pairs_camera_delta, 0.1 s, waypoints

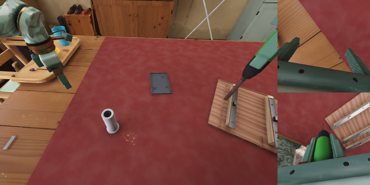R 263 -72 254, 0 64 77, 80 -46 39, 30. L -305 -63 483, 0 64 77, 60 61 -51, 110. Base. Head -8 50. Camera 1205, 0 -64 -77

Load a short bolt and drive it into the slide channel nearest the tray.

R: position x=-1 y=-1 z=-1 grip=-10 | L: position x=+0 y=+0 z=-1 | base forward=+0 left=+0 turn_left=-0.4 | head pan=+0.1 tilt=+0.0
